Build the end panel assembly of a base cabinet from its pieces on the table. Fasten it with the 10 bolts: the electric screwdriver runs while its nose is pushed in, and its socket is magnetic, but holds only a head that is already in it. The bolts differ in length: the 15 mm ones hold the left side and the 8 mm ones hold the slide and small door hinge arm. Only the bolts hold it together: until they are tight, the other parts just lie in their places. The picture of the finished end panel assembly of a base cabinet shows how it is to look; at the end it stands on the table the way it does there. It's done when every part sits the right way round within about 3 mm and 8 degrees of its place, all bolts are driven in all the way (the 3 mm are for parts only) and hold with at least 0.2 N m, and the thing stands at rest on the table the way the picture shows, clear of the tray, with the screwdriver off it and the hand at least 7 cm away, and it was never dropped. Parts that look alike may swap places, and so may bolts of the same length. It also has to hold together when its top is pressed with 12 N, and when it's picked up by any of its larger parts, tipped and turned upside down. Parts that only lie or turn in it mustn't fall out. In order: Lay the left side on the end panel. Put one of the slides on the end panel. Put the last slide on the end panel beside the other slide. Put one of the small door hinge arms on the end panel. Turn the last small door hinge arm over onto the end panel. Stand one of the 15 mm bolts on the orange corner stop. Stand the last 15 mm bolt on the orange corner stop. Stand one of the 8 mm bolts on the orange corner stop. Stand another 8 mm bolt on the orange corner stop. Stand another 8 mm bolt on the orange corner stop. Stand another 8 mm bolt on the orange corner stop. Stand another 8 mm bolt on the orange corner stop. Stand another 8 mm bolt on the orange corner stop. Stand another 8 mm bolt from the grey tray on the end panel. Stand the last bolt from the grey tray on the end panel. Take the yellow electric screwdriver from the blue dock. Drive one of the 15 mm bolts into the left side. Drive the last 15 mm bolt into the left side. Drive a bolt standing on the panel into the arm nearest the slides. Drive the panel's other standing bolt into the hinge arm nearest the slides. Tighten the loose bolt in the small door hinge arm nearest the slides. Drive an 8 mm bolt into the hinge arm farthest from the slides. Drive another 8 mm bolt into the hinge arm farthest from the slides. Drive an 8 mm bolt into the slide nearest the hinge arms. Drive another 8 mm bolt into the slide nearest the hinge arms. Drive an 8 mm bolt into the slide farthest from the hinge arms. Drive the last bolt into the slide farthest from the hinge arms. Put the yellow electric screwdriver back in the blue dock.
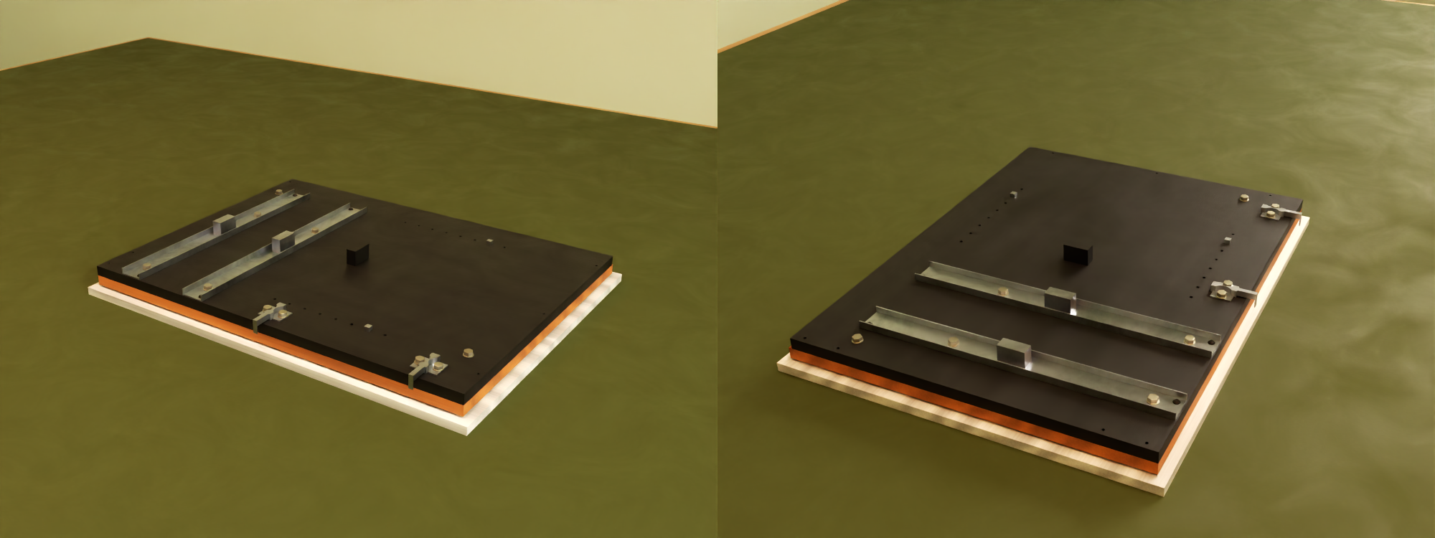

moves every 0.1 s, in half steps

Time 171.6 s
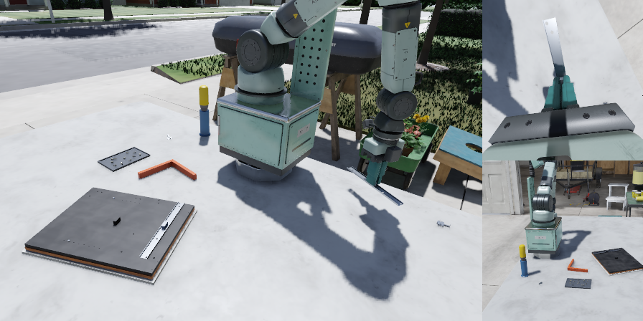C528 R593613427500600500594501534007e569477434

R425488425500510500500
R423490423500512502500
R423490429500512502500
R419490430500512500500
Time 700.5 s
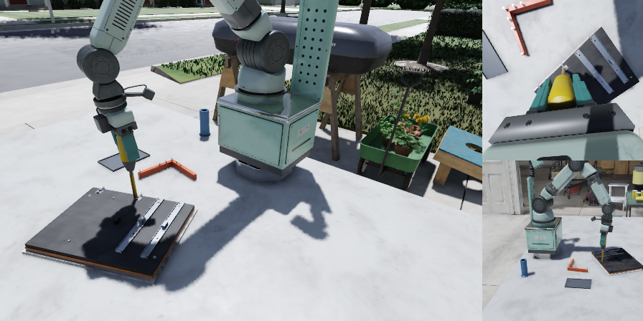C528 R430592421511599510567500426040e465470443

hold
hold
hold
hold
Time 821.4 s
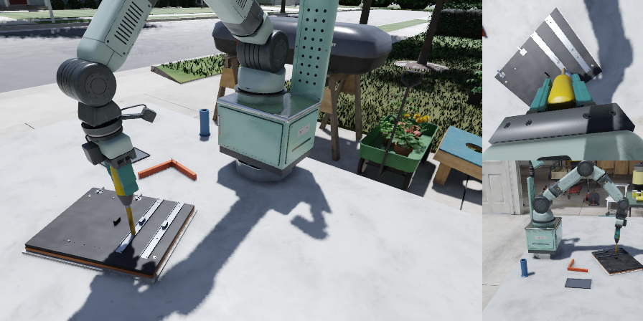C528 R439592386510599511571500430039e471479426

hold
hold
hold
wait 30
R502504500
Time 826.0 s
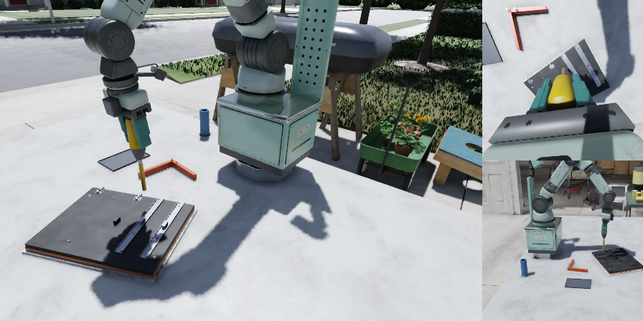C528 R440579412508599511578500438039e477461446

R491488606500488500500
R485494605500488500500
R485502605500490500500
R489508608502490498500
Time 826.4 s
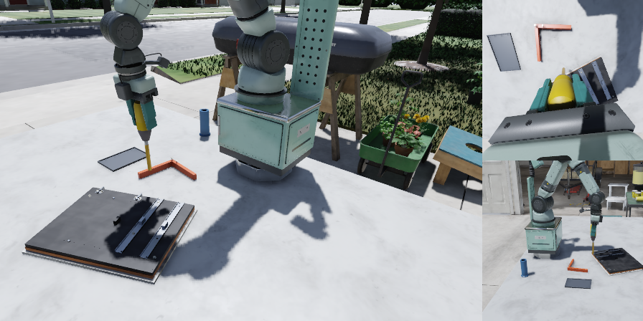C528 R438577438507599511584500446039e478456458

R500510602502488500500
R510512599500488500500
R524516589500488500500
R534520586500488500500
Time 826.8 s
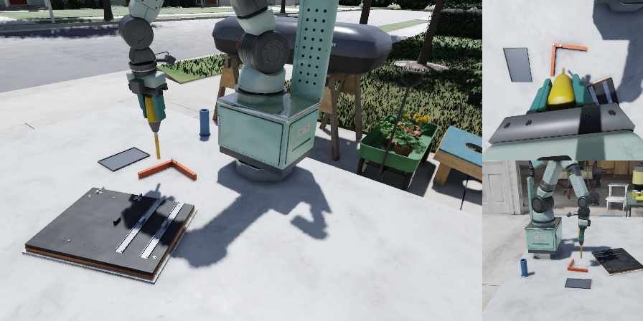C528 R440581459507599511588500453039e478454466

R537520574500488500500
R532516555500492500500
R522512535502496500500
R511510519
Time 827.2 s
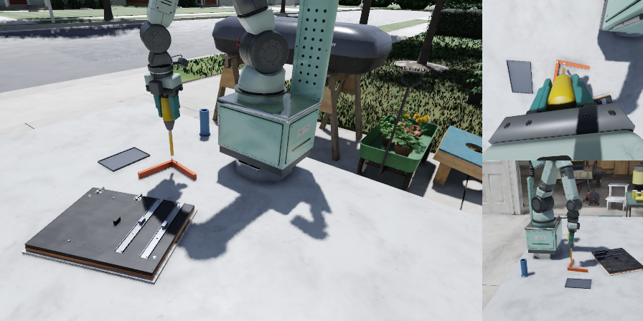C528 R447585472506599512591500459039e478453471

R504504506500498500500
hold
R500498500
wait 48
R502502500
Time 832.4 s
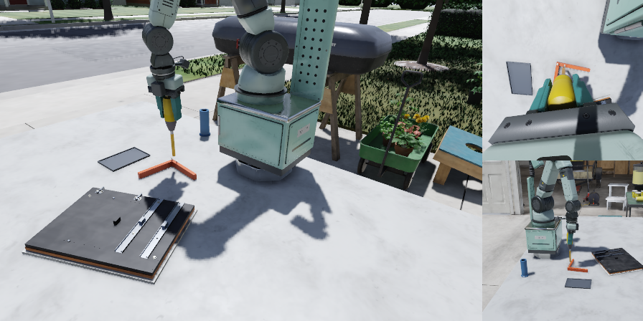C528 R447586473506599512592500460039e477453471

R506514504
R510522506
R508516504
hold
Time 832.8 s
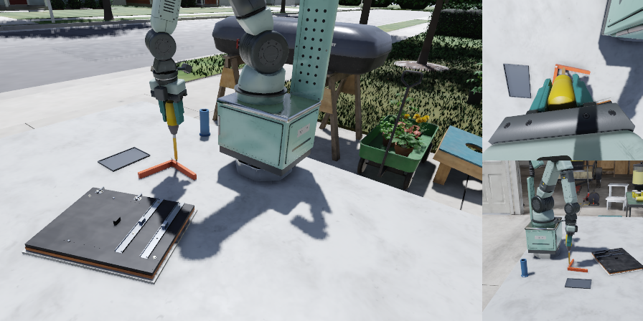C528 R449589473506599512592500460039e474455470

hold
R500498500
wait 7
R500500500
hold
hold
R500500500
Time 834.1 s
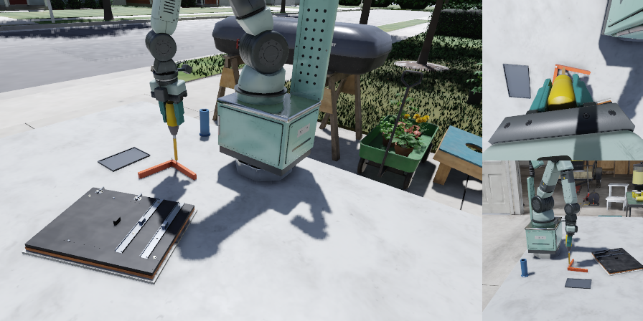C528 R449590473506599512592500460039e474455470

hold
R500500500
hold
R500500500
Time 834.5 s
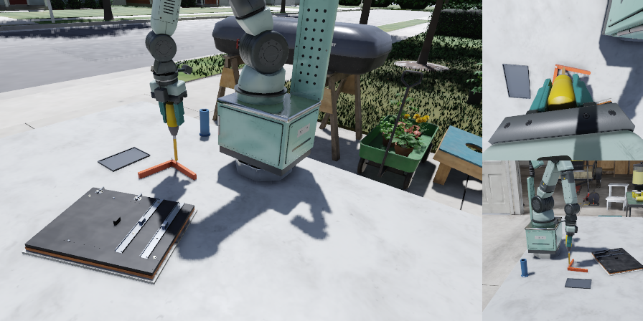C528 R449590473506599512592500460039e474455470

hold
R500500500
hold
R500500500
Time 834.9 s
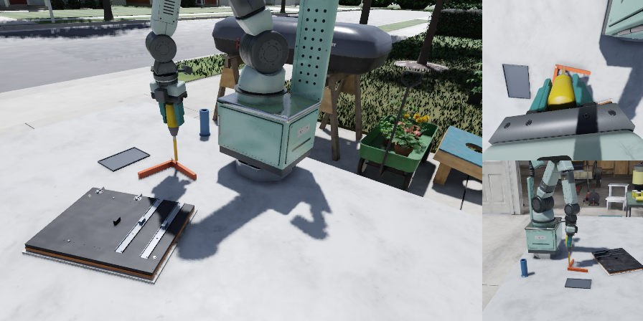C528 R449590473506599512592500460039e473455469

hold
R500500500
hold
R500498500
hold
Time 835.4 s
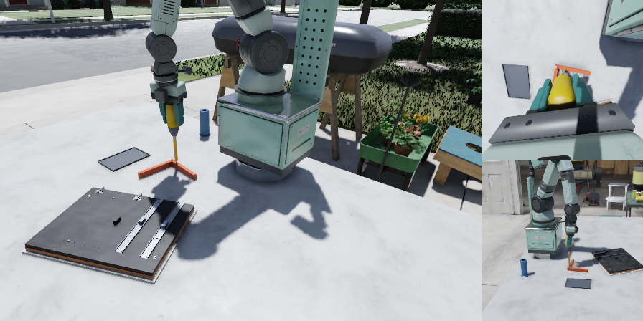C528 R449591473506599512592500460039e473456469

hold
hold
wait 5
R500496500
R500494500
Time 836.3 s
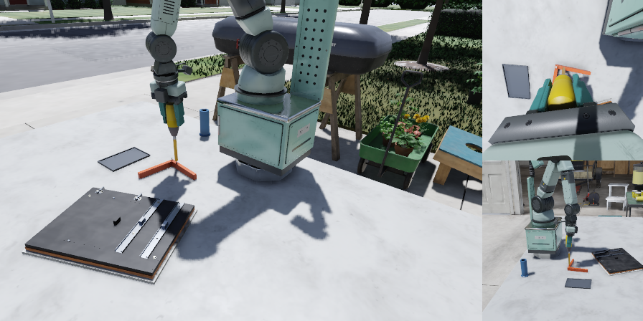C528 R449590473506599512592500460039e473455469

R500490498
R500486498
R500476496
R498468492
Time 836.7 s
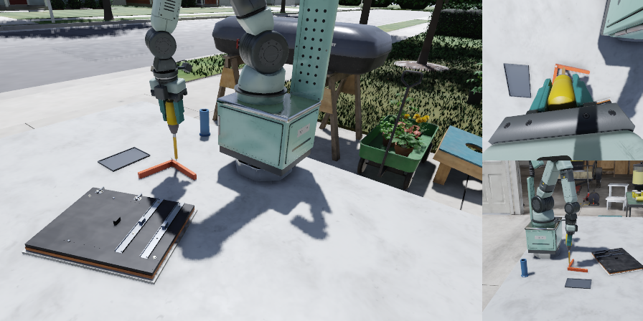C528 R449587473506599512592500460039e476454470

R497464476
R496464454
R495470430
R494478414
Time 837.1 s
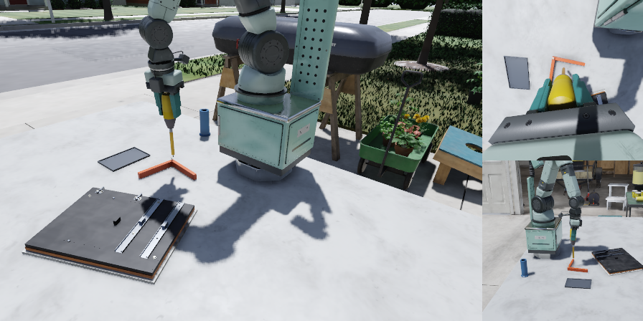C528 R448580464505599512592500460039e483451469

R500486402
R507492396
R512498400
R521502397
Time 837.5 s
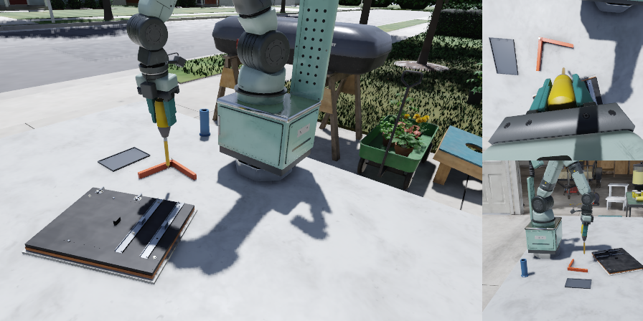C528 R449579442505599512592500460039e484453460

R532508401
R542510402
R542512410500500500500
R535516427
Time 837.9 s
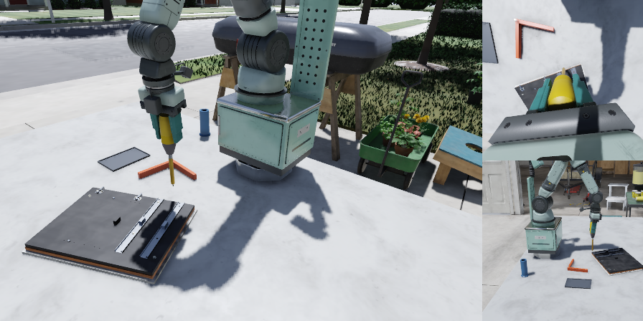C528 R457581421505599513592500460039e484456449

R528520447
R522522461
R511520482
R502518494
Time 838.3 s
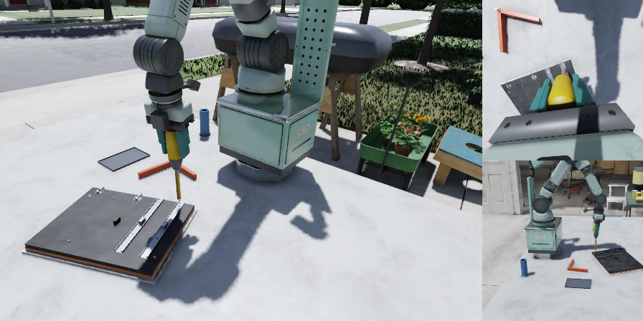C528 R461586413505599513592500460039e484459442

R498514502
R498506502
hold
R500500500
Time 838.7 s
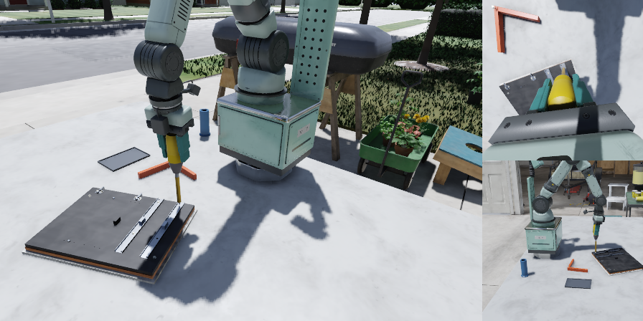C528 R461588413505599513592500460039e483460441

hold
hold
hold
hold
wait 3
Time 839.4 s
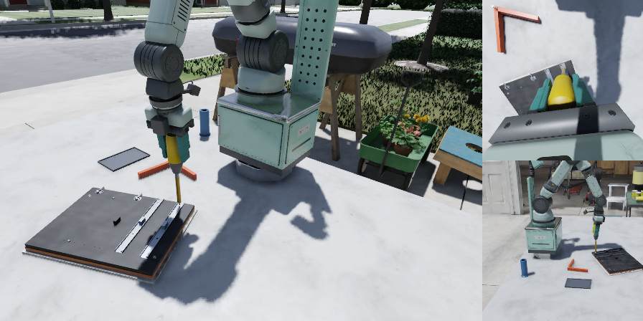C528 R461588413505599513592500460039e483461441

hold
hold
hold
hold
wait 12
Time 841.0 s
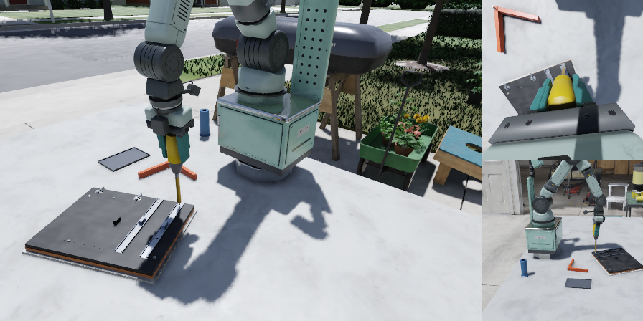C528 R461588413505599513592500460039e483461441

hold
hold
hold
hold
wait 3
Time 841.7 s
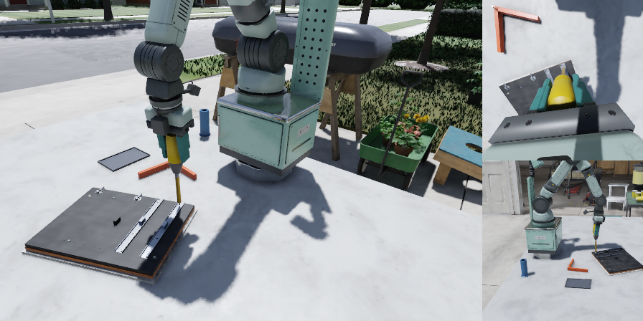C528 R461588413505599513592500460039e483461441

hold
hold
hold
hold
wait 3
